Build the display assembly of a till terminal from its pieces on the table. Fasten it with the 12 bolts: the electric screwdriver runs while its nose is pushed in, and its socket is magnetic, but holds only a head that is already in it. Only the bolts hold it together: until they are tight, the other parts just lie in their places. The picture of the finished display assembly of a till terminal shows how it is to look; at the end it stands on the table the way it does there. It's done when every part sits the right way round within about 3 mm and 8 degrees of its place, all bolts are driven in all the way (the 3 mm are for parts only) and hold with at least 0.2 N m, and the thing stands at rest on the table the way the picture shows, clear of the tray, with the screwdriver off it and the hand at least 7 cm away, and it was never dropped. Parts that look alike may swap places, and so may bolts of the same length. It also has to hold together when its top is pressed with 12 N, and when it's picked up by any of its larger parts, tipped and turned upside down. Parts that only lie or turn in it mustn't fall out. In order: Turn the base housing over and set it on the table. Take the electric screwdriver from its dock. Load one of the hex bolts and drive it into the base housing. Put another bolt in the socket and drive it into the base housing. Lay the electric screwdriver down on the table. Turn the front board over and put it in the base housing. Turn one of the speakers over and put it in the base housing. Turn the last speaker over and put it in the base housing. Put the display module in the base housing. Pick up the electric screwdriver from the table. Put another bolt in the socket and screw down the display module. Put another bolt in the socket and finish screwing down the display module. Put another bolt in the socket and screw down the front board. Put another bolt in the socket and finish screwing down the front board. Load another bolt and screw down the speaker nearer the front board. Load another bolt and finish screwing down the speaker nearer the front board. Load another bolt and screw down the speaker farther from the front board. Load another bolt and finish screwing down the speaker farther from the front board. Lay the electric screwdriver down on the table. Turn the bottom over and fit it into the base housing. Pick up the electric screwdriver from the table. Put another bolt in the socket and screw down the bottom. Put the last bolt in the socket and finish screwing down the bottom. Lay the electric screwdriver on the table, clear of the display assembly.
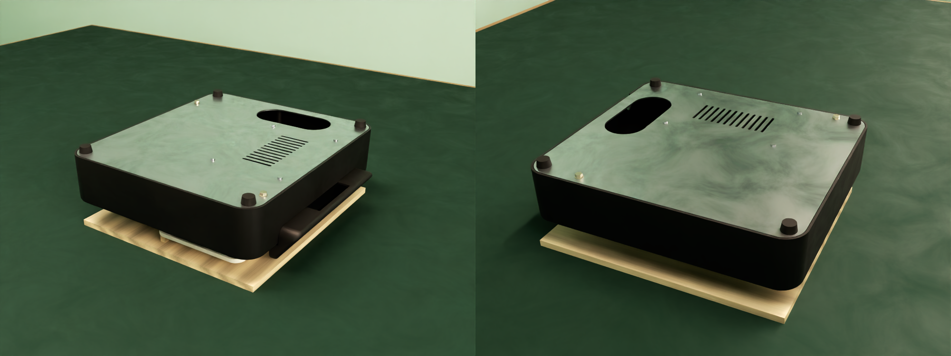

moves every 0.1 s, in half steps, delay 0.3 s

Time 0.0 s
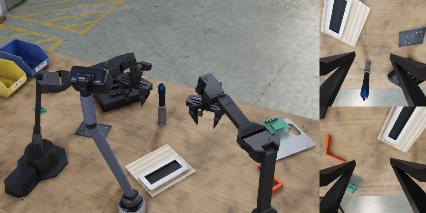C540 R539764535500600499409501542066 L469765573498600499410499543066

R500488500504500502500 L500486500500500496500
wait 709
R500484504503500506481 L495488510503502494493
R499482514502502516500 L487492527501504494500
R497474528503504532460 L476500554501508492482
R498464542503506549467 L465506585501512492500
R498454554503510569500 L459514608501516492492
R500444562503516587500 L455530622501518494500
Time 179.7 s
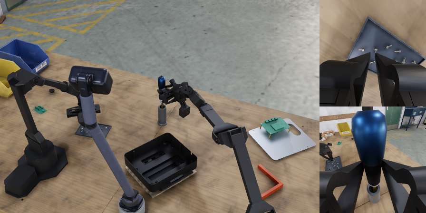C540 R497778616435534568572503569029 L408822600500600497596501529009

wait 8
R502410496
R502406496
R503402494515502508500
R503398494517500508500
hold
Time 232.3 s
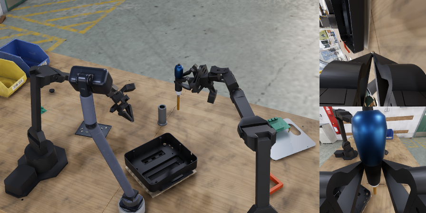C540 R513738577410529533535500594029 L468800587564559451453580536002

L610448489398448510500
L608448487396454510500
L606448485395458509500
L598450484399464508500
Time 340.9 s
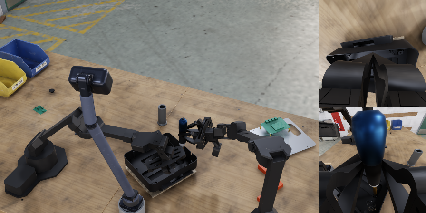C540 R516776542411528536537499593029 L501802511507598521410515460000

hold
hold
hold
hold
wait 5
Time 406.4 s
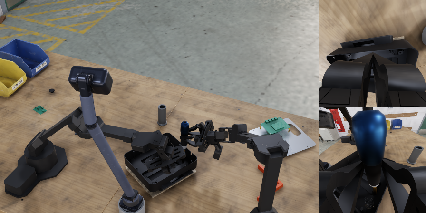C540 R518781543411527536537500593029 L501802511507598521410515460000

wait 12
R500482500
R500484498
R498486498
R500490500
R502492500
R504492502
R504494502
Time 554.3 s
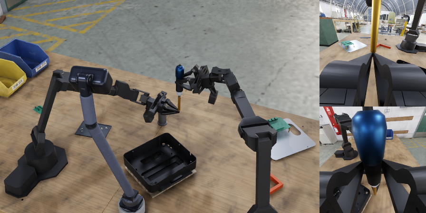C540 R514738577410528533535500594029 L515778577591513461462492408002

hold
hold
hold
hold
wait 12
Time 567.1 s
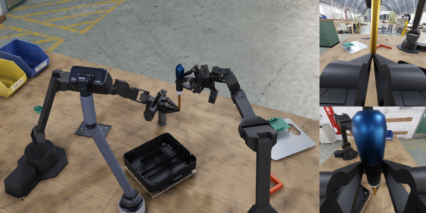C540 R514737577410528534535499594029 L516777578592513462463495407001

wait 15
L501454494503502490514
R493476493 L501456494503502490510
R497476494 L500458496503500492500
R500476496506500505500
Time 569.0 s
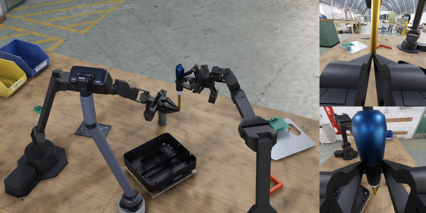C540 R514737577410528534535499594029 L516777578592513462463495407002

R502474496
R501464486 L489462505
R503452470508502505500 L473466511
R504452456510502505500 L453470507506510497500
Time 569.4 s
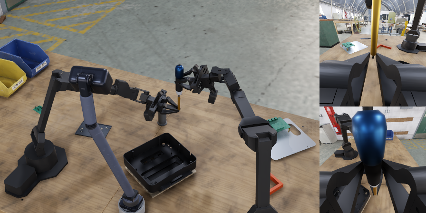C540 R514738576410528533534498594029 L516777577592513462462495407011

R504450446 L434472495510520499500
R502454442 L422474474516538506500
R500466446 L413480447521554510500
R500474446 L407488422528568519500
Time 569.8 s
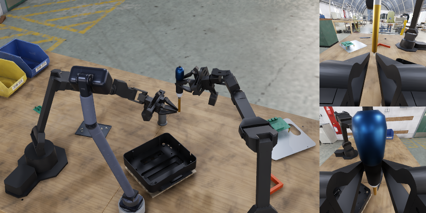C540 R514739574410529534535499594029 L512778578590514460460495408011

R500478446507502507500 L401496407536576526500
R500480442 L406500398545578533500
R500484438 L415504391554576538489
R499486434 L434508383564570541500
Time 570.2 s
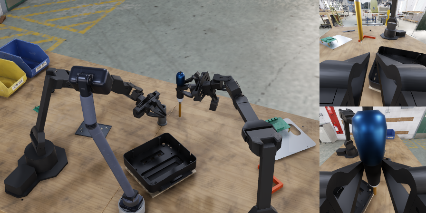C540 R515741568410528534535498594029 L499781570573527437436497424011

R499488432508500505500 L450508378572560542500
R499490430 L474514379581548538500
R499494428506502505500 L498522383585536535500
R499500428 L523522390586522525500
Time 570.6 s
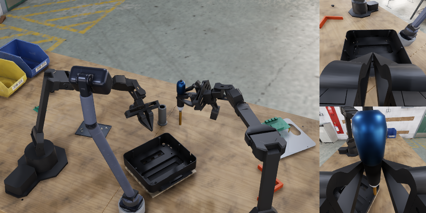C540 R515746560410528534536499593029 L485787553533560427411492454000

R499506430 L543526398585510517500
R501516436506502505500 L558520403580500506500
R502524444502504504500 L570512405577494498500
R500542458 L575504413569492491500
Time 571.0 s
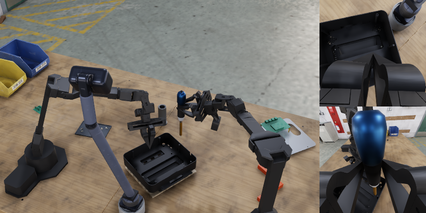C540 R515751550411528535536499593029 L484793533504591458406489467000

R498558476 L576500421562490488500
R497564490 L564500440550492487500
R498562500 L548508461537492488500
R501554506 L532512479
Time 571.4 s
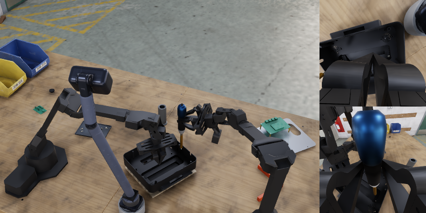C540 R515761542411529535537500593029 L494798517503600499408502461000

R503536508 L523512492511496493500
R505522509 L516504500
R507512509
R505504507
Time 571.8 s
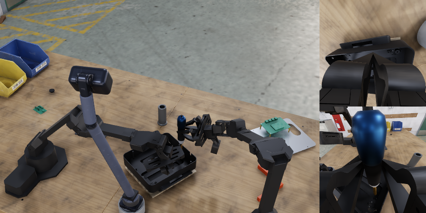C540 R515773541411529535536498593029 L500802510507598519410514460000

hold
hold
hold
hold
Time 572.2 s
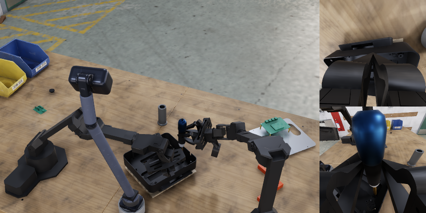C540 R516777542411528536537499593029 L501804510506598521410514459000

hold
hold
hold
hold
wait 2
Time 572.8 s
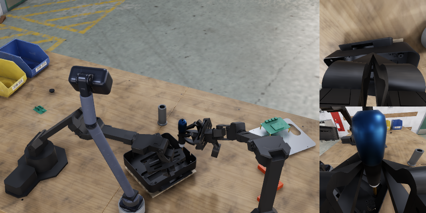C540 R516777542411528536537499593029 L501804510506598521410514459000

hold
hold
hold
hold
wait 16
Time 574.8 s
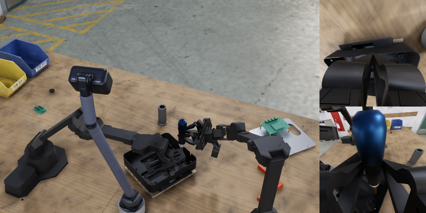C540 R516777542411528536537499593029 L501804510506598521410514459000

hold
hold
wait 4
R502486504 L504480500
R504492502 L504474502
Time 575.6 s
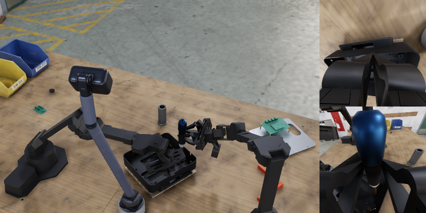C540 R516777542411528536537499593029 L501804510506598520410514459000

R506496503 L502470504
R506500503 L502468504
R504498504
R504496504 L502468504
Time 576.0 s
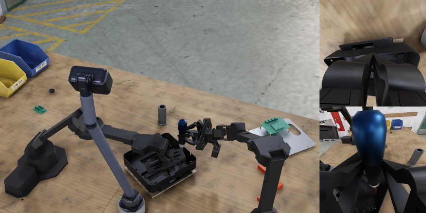C540 R516778542411528536537499593029 L501804510506598521410514459000

R504494504
R504492504
hold
R502490504
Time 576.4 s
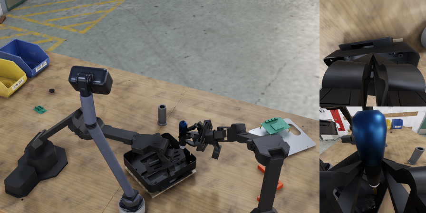C540 R516780542411528535537499593029 L501804510506598521410514459000

R504490504
R505490507
hold
hold
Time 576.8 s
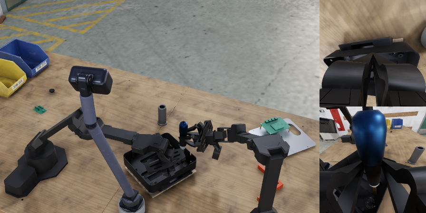C540 R517780542411528536537499593029 L501804510506598521410514459000

R502490504
R496488502
R492486501
hold
hold
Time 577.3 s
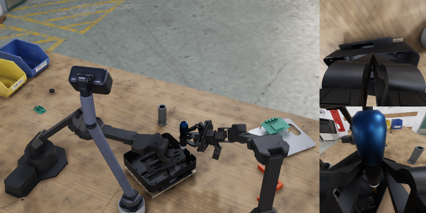C540 R517780543411528536537500593029 L501804510506598521410514459000

R497484506
R501484510
hold
R501482510
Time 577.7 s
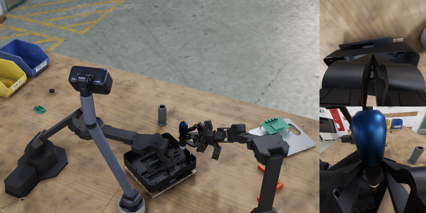C540 R517781543411528536537499593029 L501804510506598521410514459000

hold
hold
hold
hold
hold
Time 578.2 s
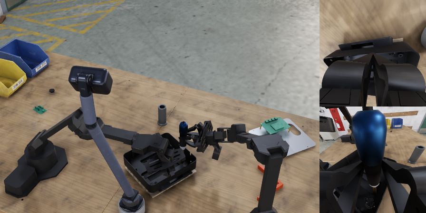C540 R517781543411529535537500593029 L501804510506598521410514459000

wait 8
R499480510
hold
R501482510
hold
R503482510
hold
R499478508
R496472502
R494470499
hold
R498472504
R503478510
R505480513
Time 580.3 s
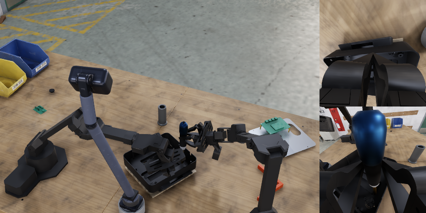C540 R517781543411529536537500593029 L501804510506598521410514459000

R507482515
R503480510
R498474502
R494472497
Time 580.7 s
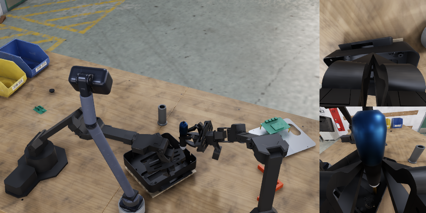C540 R517781543411529535537500593029 L501804510506598521410514459000

hold
R496472498
hold
R500472500
hold
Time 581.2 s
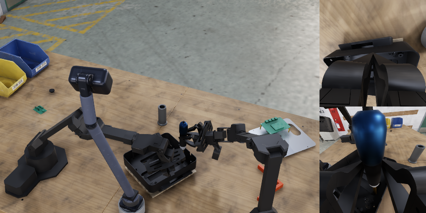C540 R517782543411529535537501593029 L501804510506598521410514459000

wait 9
R500474500
R500476500
R500480500
R502482502
R504484504
hold
R501480506
R497476506
R495472506
R493470505
R495472506
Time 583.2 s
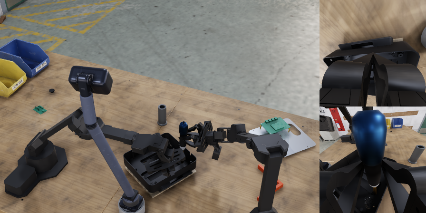C540 R517781543411528535537500593029 L501804511506598521410514459000

R501476510
R505480513
R507482513
R503480510
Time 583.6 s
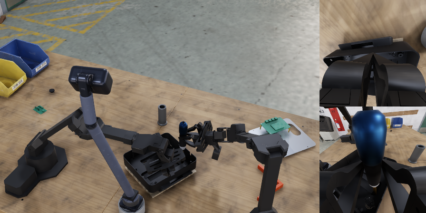C540 R517782543411529535537501593029 L501804511506598521410514459000

R500476504
R496472500
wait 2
R498474498
hold
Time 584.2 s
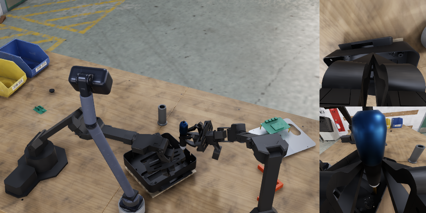C540 R517781544411529535537501593029 L501804511506598521410514459000

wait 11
R498476498
R496478498
hold
R494476497
hold
R496476500
R500478504
R503480508
R503482508
hold
R500476504
R496472502
R494470499
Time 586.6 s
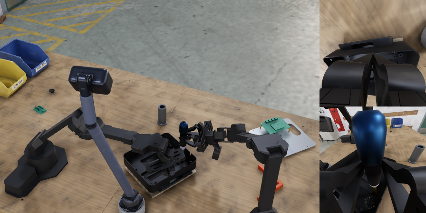C540 R517782543411528535537501593029 L501804511506598521410514459000

R496472502
R499476508
R505478513
R507480515
hold
R505478513
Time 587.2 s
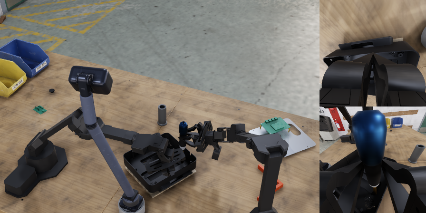C540 R517782543411529535537501593029 L501804511506598521410514459000

R503474508
hold
hold
hold
hold
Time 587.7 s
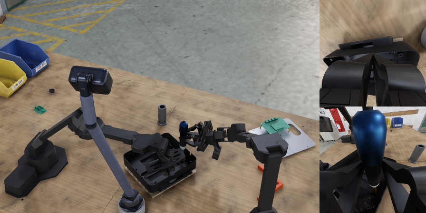C540 R517782544411528535537502593029 L501804511506598521410514459000

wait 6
R501472508
R497468506
R495466506
R497468506
hold
R497468506
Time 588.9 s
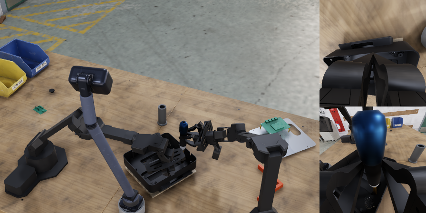C540 R517782544411529535537502593029 L501804511506598521410514459000

hold
R498466504
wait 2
R499468506
R501474510
R503478512
hold
R501476508
R496472502
R494470497
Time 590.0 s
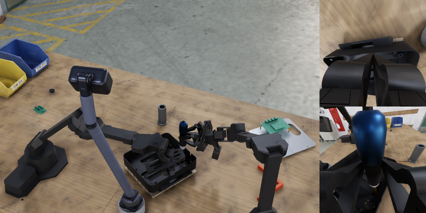C540 R517782544411529535537502593029 L501804511506598521410514459000

hold
R496470498
hold
R498472500
hold
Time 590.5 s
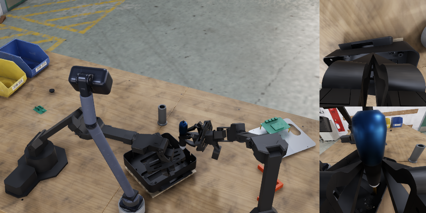C540 R517782544411529535537502593029 L501804511506598521410514459000

hold
hold
hold
hold
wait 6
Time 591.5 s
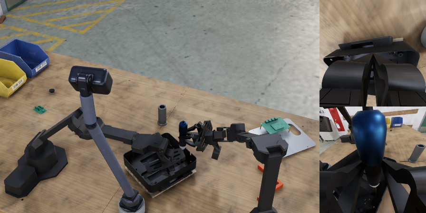C540 R516782544411529535537502593029 L501804511506598521410514459000

hold
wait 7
R500474498
R500478496
R503482494
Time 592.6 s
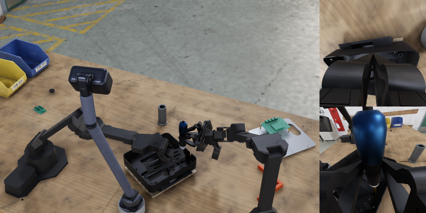C540 R516782544411529535537502593029 L501804511506598521410514459000

R503486494
R503490494
R502492496
R503494494
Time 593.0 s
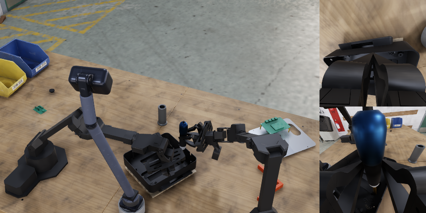C540 R517782544411528536537501593029 L501804511506598521410514459000

R501496494 L506470503
hold
R499496494
R500498496
